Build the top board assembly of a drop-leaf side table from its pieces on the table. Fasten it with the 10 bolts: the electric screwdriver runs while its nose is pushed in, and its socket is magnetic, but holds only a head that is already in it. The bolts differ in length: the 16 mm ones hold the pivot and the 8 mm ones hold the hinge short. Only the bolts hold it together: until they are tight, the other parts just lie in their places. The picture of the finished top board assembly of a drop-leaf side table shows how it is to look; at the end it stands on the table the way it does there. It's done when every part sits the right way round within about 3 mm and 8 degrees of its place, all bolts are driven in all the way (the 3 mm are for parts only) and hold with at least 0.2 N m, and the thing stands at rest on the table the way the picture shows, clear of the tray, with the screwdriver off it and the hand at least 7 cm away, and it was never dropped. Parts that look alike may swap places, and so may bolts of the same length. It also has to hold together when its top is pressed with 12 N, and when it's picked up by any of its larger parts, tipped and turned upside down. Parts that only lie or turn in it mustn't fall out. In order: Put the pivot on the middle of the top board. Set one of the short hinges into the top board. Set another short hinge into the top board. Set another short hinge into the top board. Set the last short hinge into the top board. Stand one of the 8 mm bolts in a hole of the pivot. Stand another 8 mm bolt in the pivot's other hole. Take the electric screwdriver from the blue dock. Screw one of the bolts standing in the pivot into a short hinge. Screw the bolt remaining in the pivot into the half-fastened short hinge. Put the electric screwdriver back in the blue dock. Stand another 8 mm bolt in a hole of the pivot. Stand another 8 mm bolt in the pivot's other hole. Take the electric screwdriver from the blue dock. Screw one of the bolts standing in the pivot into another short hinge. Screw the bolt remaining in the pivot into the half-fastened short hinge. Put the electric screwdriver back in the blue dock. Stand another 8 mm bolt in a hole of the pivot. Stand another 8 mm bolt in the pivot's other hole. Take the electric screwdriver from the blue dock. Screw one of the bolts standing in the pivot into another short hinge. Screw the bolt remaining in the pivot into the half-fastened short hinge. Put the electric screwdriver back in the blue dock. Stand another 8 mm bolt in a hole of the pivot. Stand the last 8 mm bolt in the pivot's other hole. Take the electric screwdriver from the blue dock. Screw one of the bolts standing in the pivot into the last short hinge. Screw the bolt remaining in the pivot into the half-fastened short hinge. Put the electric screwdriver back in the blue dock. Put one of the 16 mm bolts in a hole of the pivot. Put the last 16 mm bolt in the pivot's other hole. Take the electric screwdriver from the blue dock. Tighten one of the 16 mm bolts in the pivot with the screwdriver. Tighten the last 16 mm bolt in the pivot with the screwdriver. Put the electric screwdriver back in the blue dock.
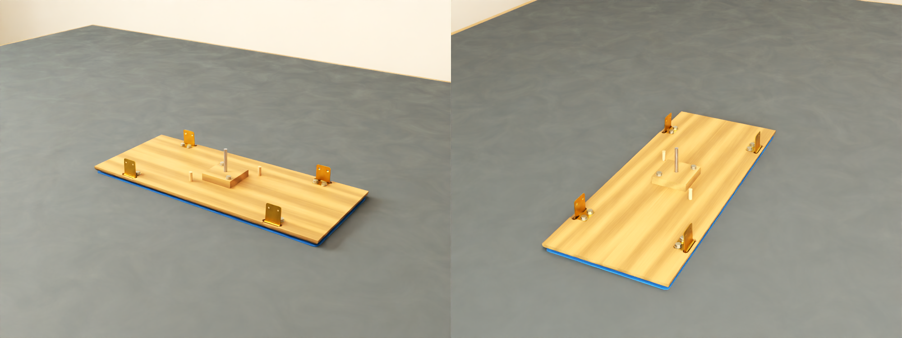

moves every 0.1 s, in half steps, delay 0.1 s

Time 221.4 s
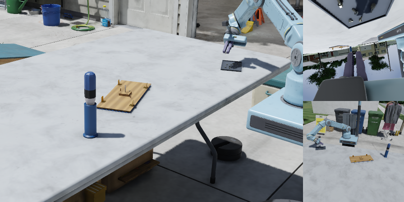C522 R588650783466558426591500458006e623578756

B500566501
B499566501
B499564500
B500562500
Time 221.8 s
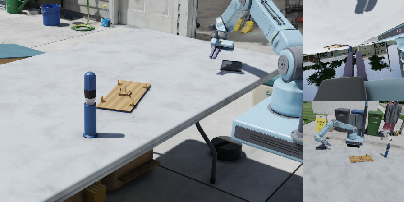C522 R571650760466558426591500459006e605578733

B500559501
B500554501
B500547500
B500541500
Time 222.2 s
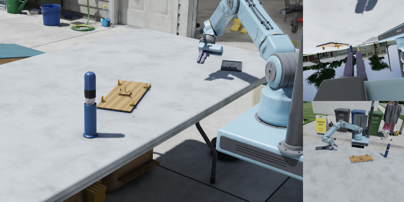C522 R555650740466558426591500459006e590578712

B500534501
B500524501
B500514500
hold
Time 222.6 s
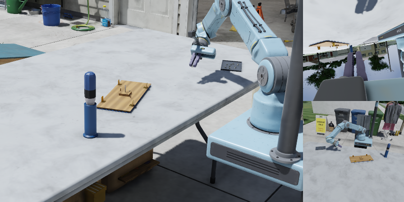C522 R547650729466558426591500459006e580578699

hold
hold
hold
hold
hold
